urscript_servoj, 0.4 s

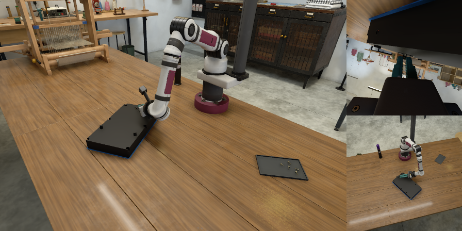R joints -12 61 98 -83 92 -56, 333 -129 58, -26 -88 -40, 96 -21 -16, 6. Camera 803 615 538, -57 -64 -52, -75 66 1
servoj([-0.2134, 1.0730, 1.7112, -1.4525, 1.6060, -0.9766])
rq_move(236)

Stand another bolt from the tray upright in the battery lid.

servoj([-0.2098, 1.0741, 1.7079, -1.4546, 1.6063, -0.9795])
rq_move(191)
